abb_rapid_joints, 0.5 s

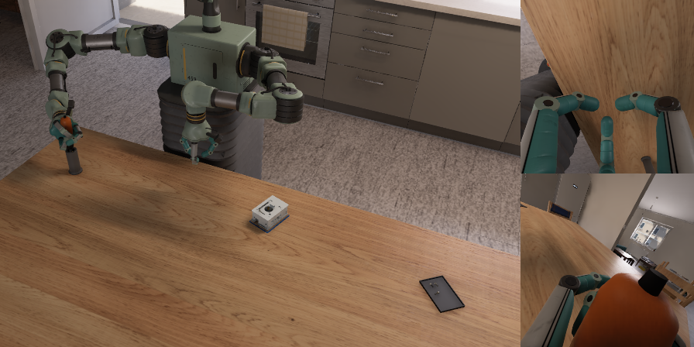R joints 80 74 -111 107 50 36 100, 542 -269 164, 69 72 2, 72 -69 -6, 0, tips 0 0 136, -13 -14 81, 1 0 86. L joints 99 36 -93 122 -116 106 69, 403 129 140, 0 0 -100, 96 28 0, 26, tips 0 21 132, 18 -11 132, -18 -11 132. Torso joints 271. Base. Camera 1622 797 1158, -74 -27 -61, -37 93 4
T_ROB_R: MoveAbsJ [79.8,73.9,-111.4,106.9,50.0,36.3,99.6], vmax, fine, tool0;
T_ROB_R: g_MoveTo 0.0;
T_ROB_R: Set_thumb [0.0,0.1,135.8];
T_ROB_R: Set_index [-13.1,-14.4,81.4];
T_ROB_R: Set_middle [1.2,-0.2,86.0];
T_ROB_L: MoveAbsJ [99.3,35.8,-93.3,122.4,-116.4,106.1,68.9], vmax, fine, tool0;
T_ROB_L: g_MoveTo 25.8;
T_ROB_L: Set_thumb [0.0,21.0,132.3];
T_ROB_L: Set_index [17.9,-10.7,132.2];
T_ROB_L: Set_middle [-17.9,-10.7,132.3];
Set_torso [271.4];
Set_base [0.0,0.0,0.0];

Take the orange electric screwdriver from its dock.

T_ROB_R: MoveAbsJ [84.4,75.7,-111.7,109.4,49.0,31.3,106.4], vmax, fine, tool0;
T_ROB_R: Set_thumb [0.0,0.2,135.7];
T_ROB_R: Set_index [17.3,6.9,19.4];
T_ROB_R: Set_middle [-16.3,9.0,19.5];
T_ROB_L: MoveAbsJ [99.3,35.8,-93.4,122.3,-116.5,106.0,68.9], vmax, fine, tool0;
T_ROB_L: g_MoveTo 25.7;
T_ROB_L: Set_thumb [0.0,20.9,132.3];
T_ROB_L: Set_index [18.0,-10.8,132.2];
T_ROB_L: Set_middle [-17.9,-10.8,132.2];
Set_base [0.1,0.1,0.0];
